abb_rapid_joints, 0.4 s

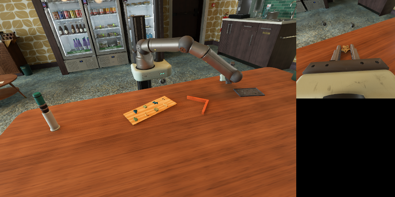R joints -30 77 31 58 29 76 51, 334 553 23, -81 37 -44, 39 92 7, 29. Torso joints 473. Base. Camera 1218 -214 522, -84 15 -53, 22 97 -8
MoveAbsJ [-30.3,77.3,30.6,58.4,29.1,76.1,51.2], vmax, fine, tool0;
g_MoveTo 29.2;
Set_torso [472.7];
Set_base [0.0,0.0,0.0];

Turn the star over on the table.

MoveAbsJ [-28.4,72.2,35.7,62.7,20.6,72.0,22.6], vmax, fine, tool0;
g_MoveTo 26.4;
Set_base [0.0,-0.2,0.0];
